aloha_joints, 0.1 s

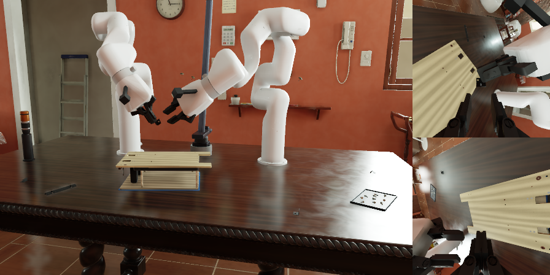R joints 45 -16 -21 139 37 46 0, 419 -78 230, 1 57 -82, 0 -82 -57, 1. L joints 44 -12 -13 142 75 44 -49, 391 -7 238, 0 -82 -57, -42 -52 74, 32. Camera 1505 368 386, -96 -22 -19, -22 97 1
[0.764, -0.217, -0.218, 2.483, 1.302, 0.767, -0.860, 0.36, 0.782, -0.271, -0.364, 2.433, 0.652, 0.804, -0.008, 0.01]

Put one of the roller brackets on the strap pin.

[0.782, -0.185, -0.205, 2.480, 1.371, 0.735, -0.910, 0.36, 0.782, -0.271, -0.364, 2.433, 0.651, 0.804, -0.008, 0.00]
